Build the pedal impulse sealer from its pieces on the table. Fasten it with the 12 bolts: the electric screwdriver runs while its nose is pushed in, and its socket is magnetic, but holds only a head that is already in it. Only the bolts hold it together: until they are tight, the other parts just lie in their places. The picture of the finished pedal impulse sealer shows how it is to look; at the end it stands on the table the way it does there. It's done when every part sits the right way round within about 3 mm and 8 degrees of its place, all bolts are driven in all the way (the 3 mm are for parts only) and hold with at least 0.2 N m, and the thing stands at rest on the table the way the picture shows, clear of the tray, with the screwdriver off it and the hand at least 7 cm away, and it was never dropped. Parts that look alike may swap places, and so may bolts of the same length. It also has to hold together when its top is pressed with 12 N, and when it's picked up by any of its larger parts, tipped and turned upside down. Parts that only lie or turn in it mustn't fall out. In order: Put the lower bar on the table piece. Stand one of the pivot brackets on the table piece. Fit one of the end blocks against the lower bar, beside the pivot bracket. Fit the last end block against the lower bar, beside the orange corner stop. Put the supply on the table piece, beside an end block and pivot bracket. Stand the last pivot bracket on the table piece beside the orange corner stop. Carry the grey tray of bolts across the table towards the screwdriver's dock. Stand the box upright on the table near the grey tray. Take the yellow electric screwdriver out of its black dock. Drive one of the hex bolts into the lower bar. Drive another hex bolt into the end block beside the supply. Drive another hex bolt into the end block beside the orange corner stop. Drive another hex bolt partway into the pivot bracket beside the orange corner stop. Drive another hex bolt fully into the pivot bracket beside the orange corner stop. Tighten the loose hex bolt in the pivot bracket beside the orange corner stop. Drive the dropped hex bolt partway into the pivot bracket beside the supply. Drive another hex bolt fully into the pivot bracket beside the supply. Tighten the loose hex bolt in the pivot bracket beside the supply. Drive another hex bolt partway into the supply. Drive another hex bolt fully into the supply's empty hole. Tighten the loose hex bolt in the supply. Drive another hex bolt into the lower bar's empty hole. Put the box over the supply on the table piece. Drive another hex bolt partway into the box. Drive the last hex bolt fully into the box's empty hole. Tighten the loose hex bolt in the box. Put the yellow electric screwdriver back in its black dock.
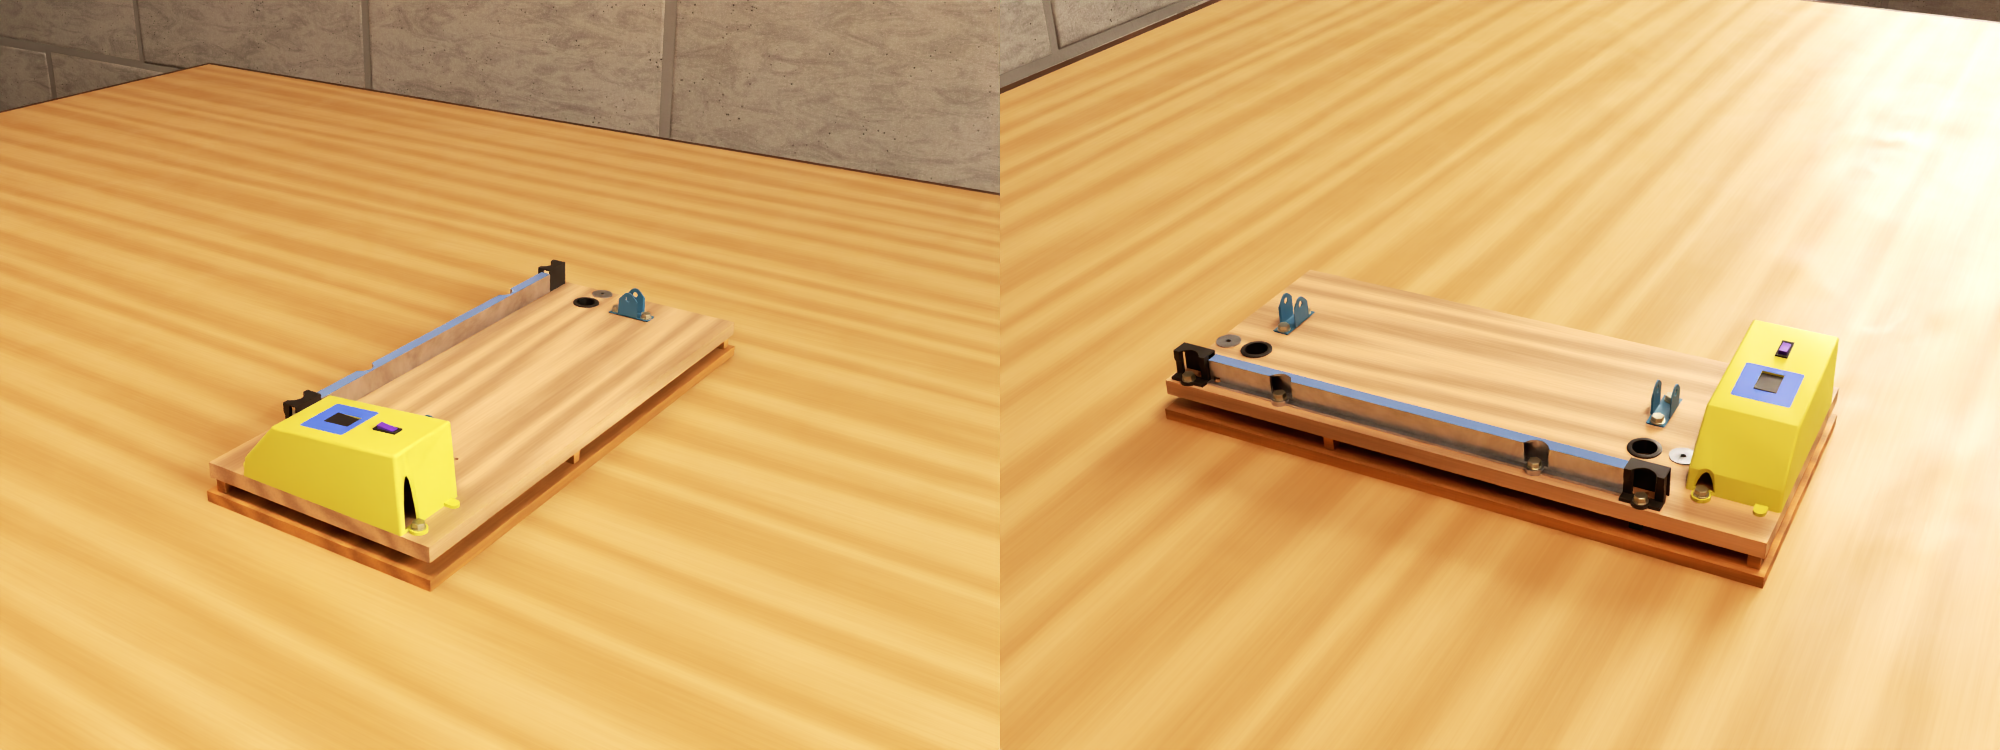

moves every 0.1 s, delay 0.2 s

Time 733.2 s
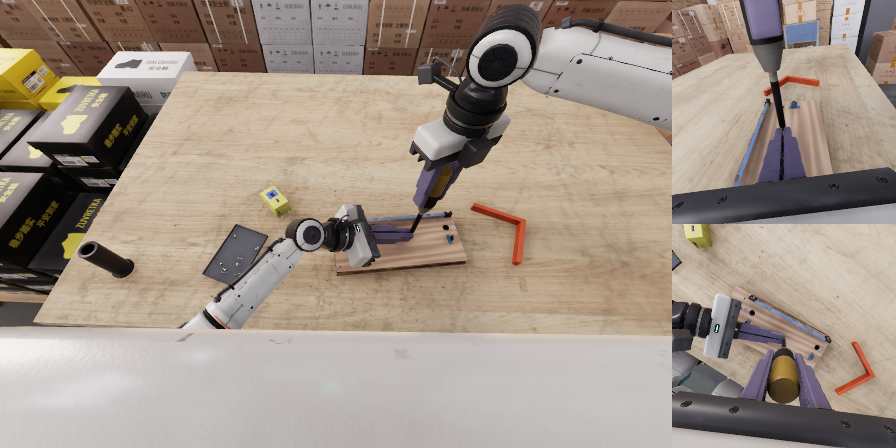C559 R546601325500600499589500546034e610537286 L544638325587543522524500403001e440607251

R500499500500480500500
R500499500500491500500
hold
hold
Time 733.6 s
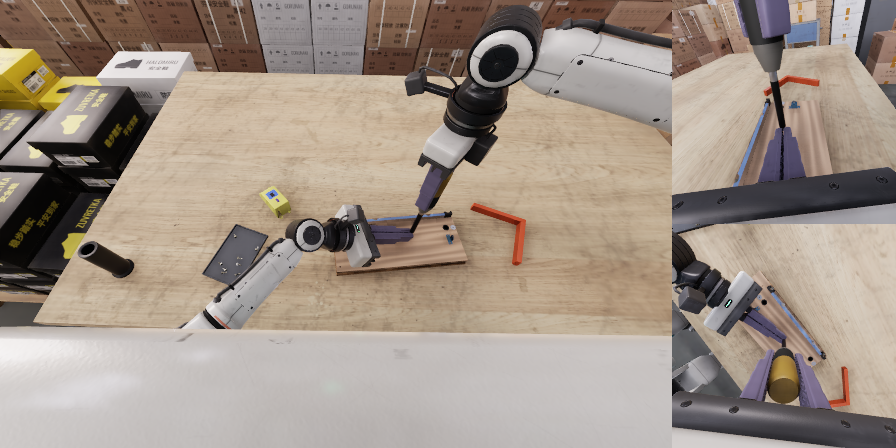C559 R546601325500600499566500575034e610538286 L544638325587543522524499403001e440607251

hold
hold
hold
hold
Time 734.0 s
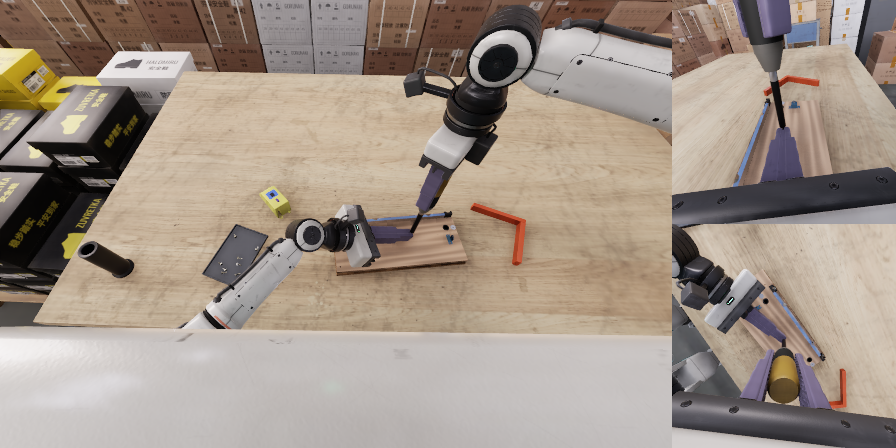C559 R546601325501600499564500576034e610538286 L544638325587543522524500403000e440607251

hold
hold
hold
R499497500
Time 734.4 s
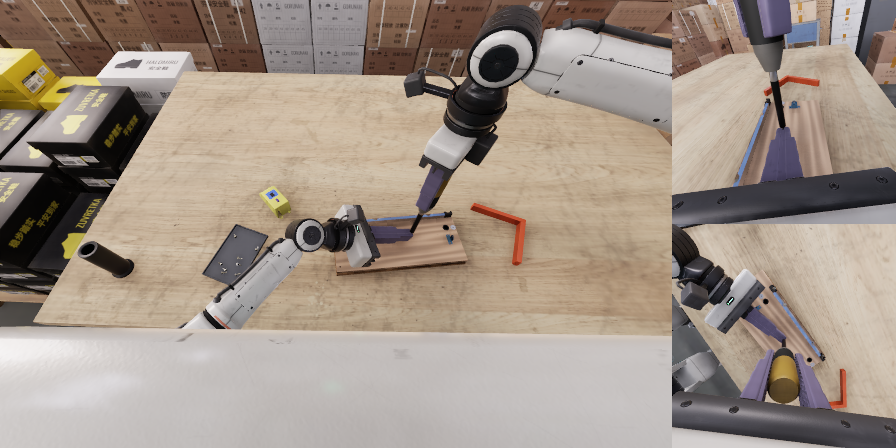C559 R546601325500600500565500576034e610538286 L544638325587543522524499403000e440607251

R500495500e500494501
R500492500 Le499503500
R500489500
R500490500
